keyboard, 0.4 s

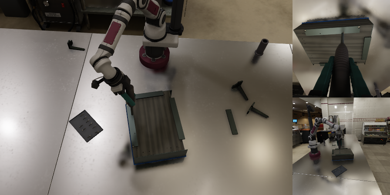R -59 886 562, 40 92 -2, 1 1 100, 32. Camera 1108, 0 84 54, 100 0 0

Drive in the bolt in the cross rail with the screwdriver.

> x32
